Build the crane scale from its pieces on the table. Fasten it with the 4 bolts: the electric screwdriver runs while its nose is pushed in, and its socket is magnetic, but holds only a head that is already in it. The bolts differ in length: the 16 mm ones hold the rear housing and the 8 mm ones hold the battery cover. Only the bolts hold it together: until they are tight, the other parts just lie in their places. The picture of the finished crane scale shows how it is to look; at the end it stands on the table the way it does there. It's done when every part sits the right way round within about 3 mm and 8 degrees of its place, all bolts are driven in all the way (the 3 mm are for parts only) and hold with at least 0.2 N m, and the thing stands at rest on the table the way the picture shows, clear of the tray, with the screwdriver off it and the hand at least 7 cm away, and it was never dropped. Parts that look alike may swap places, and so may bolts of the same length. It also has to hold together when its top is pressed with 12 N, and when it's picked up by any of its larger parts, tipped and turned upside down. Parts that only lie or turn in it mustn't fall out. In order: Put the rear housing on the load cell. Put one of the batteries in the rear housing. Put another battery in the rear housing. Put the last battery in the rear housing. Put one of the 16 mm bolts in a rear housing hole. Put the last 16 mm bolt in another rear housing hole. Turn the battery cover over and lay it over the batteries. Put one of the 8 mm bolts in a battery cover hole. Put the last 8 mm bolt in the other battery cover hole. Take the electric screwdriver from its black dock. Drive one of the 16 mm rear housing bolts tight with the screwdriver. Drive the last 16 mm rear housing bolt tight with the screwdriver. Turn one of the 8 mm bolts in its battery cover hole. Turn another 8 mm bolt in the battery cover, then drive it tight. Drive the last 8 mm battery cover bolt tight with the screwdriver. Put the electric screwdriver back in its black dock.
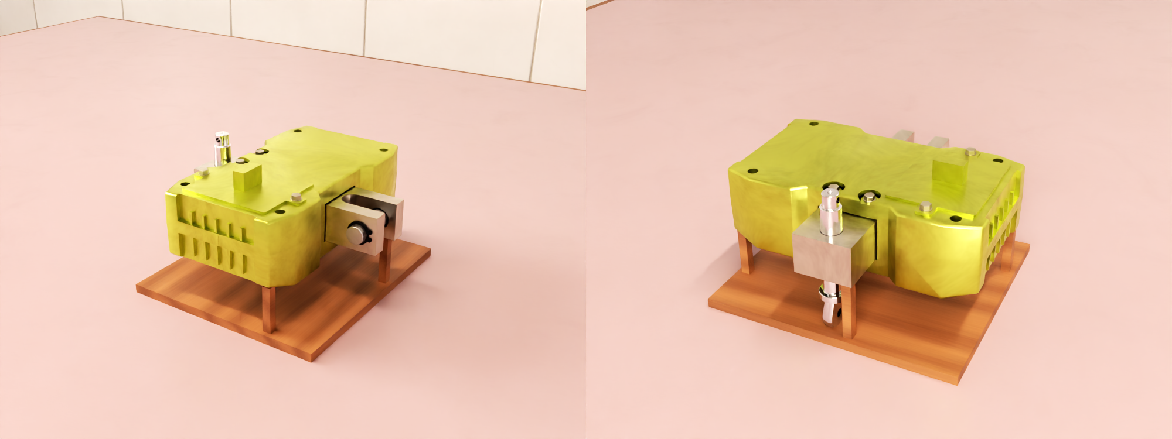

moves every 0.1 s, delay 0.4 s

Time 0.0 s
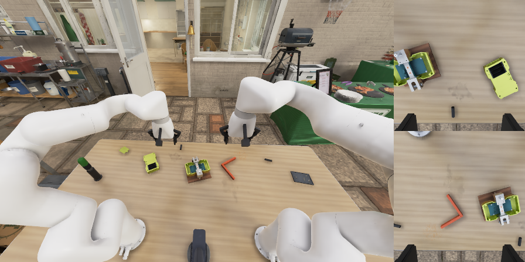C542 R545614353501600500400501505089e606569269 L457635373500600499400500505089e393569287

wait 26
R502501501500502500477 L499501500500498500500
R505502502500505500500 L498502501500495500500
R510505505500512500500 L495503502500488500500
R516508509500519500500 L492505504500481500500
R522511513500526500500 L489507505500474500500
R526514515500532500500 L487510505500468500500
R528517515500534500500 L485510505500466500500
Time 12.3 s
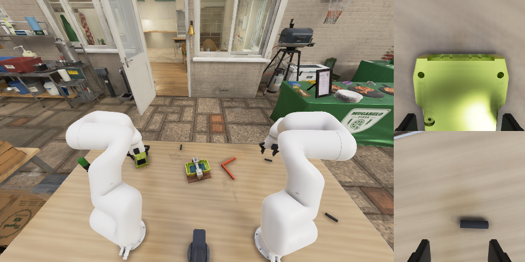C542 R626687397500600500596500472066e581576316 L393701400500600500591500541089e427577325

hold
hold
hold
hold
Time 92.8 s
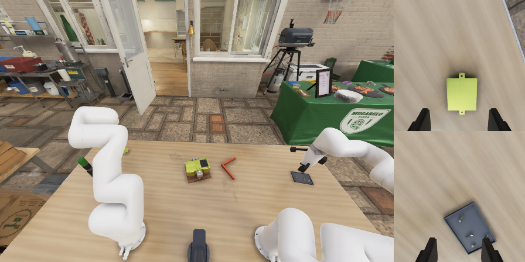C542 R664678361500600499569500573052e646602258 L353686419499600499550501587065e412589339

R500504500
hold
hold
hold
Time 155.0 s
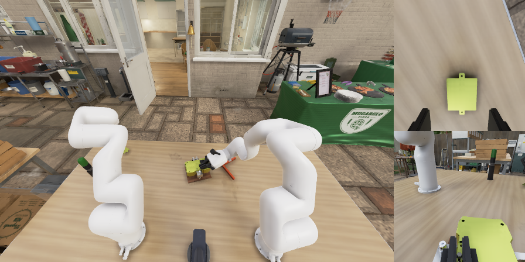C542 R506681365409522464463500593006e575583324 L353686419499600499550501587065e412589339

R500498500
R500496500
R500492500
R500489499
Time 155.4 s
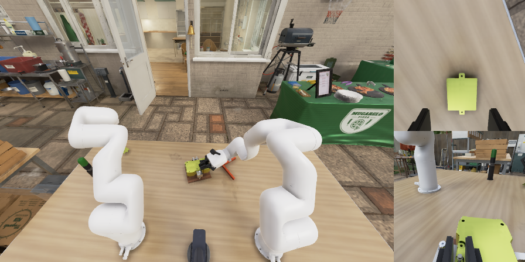C542 R506681365409522464463500593014e575583324 L353686419499600499550501587065e412589339

R500489499
R500492499
R500495500
hold
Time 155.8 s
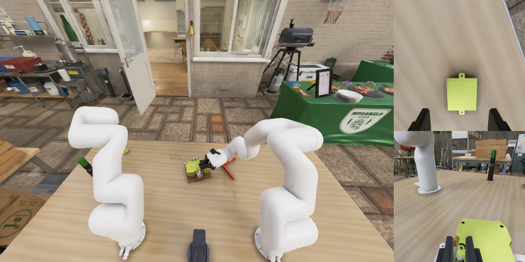C542 R506679365409522464463500593014e575582323 L353686419499600499550501587065e412589339

hold
hold
hold
hold
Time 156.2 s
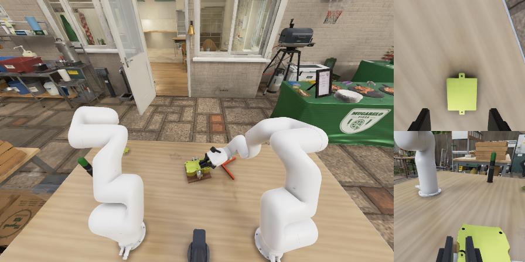C542 R506676365409522464463500593014e576580321 L353686419499600499550501587065e412589339

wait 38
R500498500499500500500
R502496500498500499497
R509494500494502495500
R517493500488504491500
R526494499482506487500
R532495497477507483500
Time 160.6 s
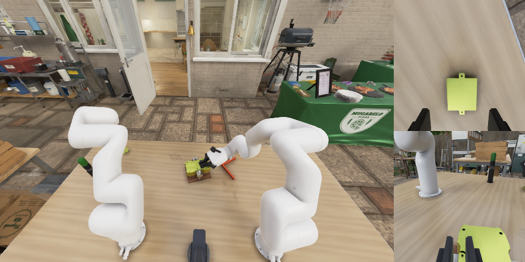C542 R506675365409521464463501593014e576580321 L353686419499600499550501587065e412589339

R536497498475509481500
R537498498475509481500
R538499498474511480500
R537498498475512480500
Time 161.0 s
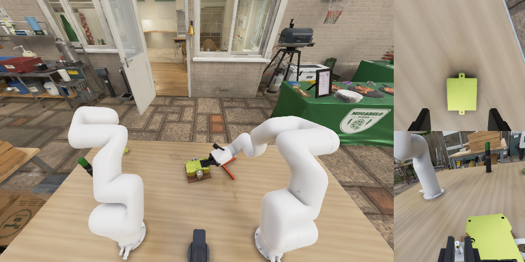C542 R515672365411528465471526592011e578577317 L353686419499600499550501587065e412589339

R536500498476513481500
R537501499475514481500
R537501499476515481500
R538502499477515481500
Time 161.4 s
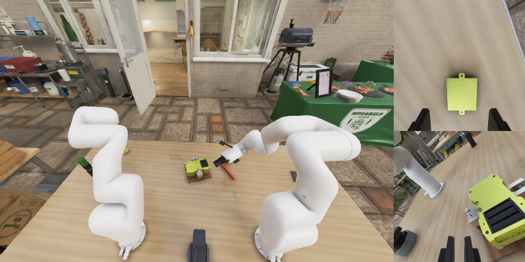C542 R530671364415540466498563578011e581573310 L353686419499600499550501587065e412589339

R540502499477517481500
R539504497477517481500
R537503498479518481500
R535504498479519482500
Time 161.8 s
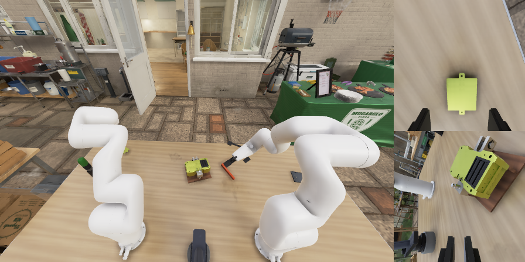C542 R546672363421551467533581548011e583570305 L353686419499600499550501587065e412589339

R537504497479520482500
R536504498481520482500
R537503499482522482500
R537505498482522482500
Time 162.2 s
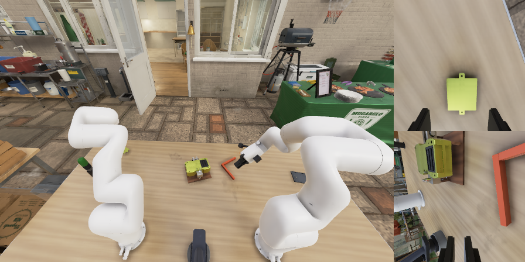C542 R563673362428562469563577508011e586569301 L353686419499600499550501587065e412589339

R538506498482523482500
R539505499483524482500
R539504498484525483500
R537504498485525483500
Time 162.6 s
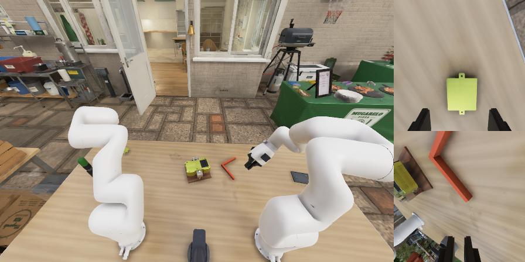C542 R579675361436571472576555465011e587568298 L353686419499600499550501587065e412589339

R537505497485526483500
R538506498486527483500
R537506498488526484500
R536505498488527485500
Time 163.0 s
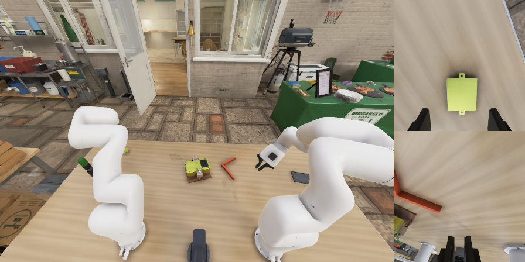C542 R595677360446580474567523429011e589568298 L353686419499600499550501587065e412589339

R537505498489528485500
R537506497490529484500
R537506497491528485500
R538506497492529485500
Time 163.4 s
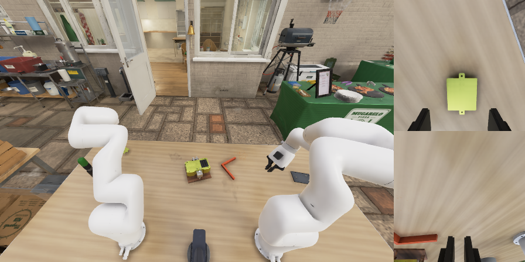C542 R611679359456587477535493407011e590568297 L353686419499600499550501587065e412589339

R538507498493530485500e499503508
R537507499494530486500
R537508499494530486500
R538509499496530486500
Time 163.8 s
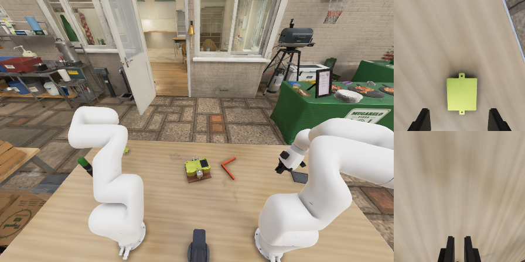C542 R628682358467592480489476404011e591569299 L353686419499600499550501587065e412589339

R537511499497531486500
R537511498498532487500
R535512499499530488500
R533513498499527489500
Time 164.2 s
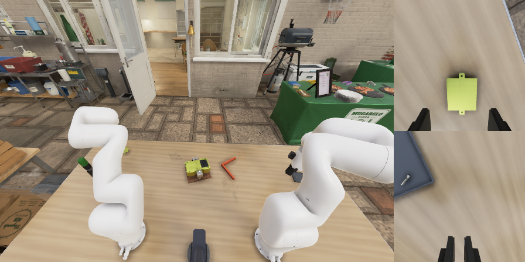C542 R644685358479596484444474421011e591570303 L353686419499600499550501587065e412589339

R524514498500520492500
R516514499501513495500
R509513499501507497500
R502508501
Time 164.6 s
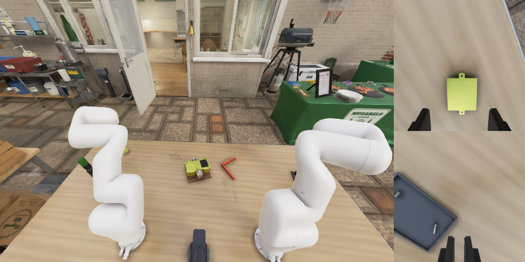C542 R659690357491599488411486456011e592573310 L353686419499600499550501587065e412589339

R501504499
R500502500
R499501500
hold
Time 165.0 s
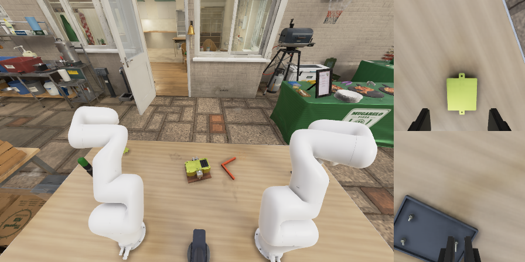C542 R665696356495599489404492472011e593577316 L353686419499600499550501587065e412589339

hold
hold
hold
hold
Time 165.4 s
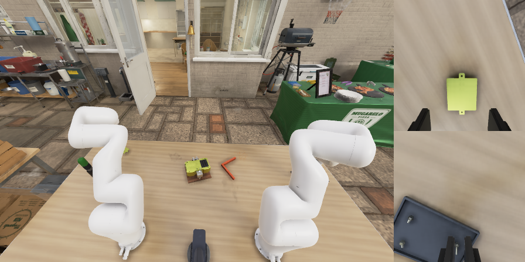C542 R665696356495599489404492471011e593577317 L353686419499600499550501587065e412589339

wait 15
R500501500
R500503501
R500504501
R500505501500501499500
R501505500
R500506500
R501505500501500500500
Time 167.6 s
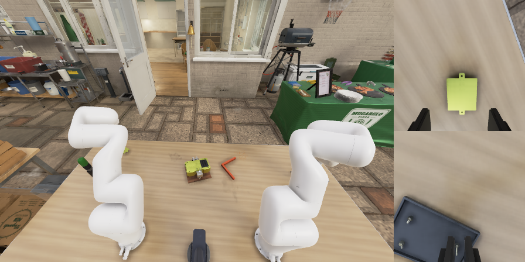C542 R665697356495599489405492471011e593577317 L353686419499600499550501587065e412589339

R501505500
R501505500
R500506500
R500506500
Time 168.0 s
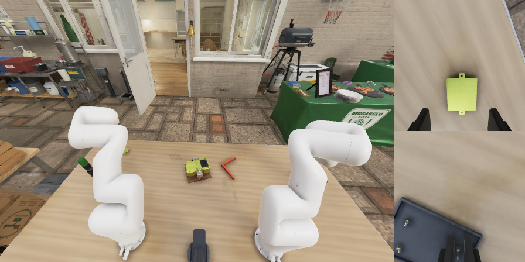C542 R666699357496599489404493472011e593578318 L353686419499600499550501587065e412589339

R499505500
R500500500
hold
hold
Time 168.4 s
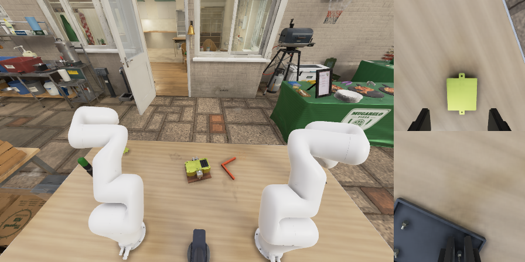C542 R666701357496599490404493472011e594579319 L353686419499600499550501587065e412589339

hold
hold
hold
hold
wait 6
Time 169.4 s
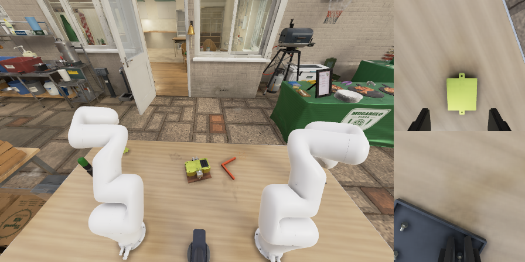C542 R666702357496599490404493472011e594579320 L353686419499600499550501587065e412589339

hold
hold
R500500500500500500494
R499500500500500500494
R500500500500500500494
hold
R500500500
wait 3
